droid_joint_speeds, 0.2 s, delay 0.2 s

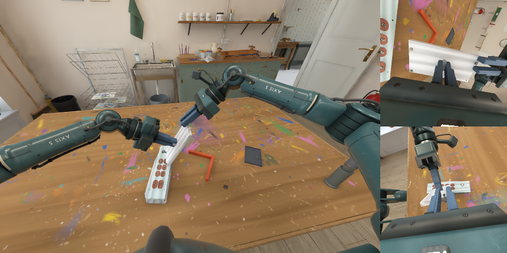R joints 87 44 -77 94 -59 65 -43, 495 -65 1021, 1 74 -67, 100 -3 -2, 14. L joints 75 38 -80 97 -63 46 43, 473 -17 951, 0 -85 -53, 0 -53 85, 6. Torso joints 341. Base. Camera 115 -16 1283, 79 -14 -60, -18 -98 0

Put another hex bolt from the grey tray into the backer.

[0.08, 0.01, 0.04, 0.01, 0.04, 0.08, 0.06, 0.87, 0.00, 0.00, 0.00, 0.00, 0.00, 0.00, 0.00, 1.00, 0.000, 0.000, 0.000, 0.00]
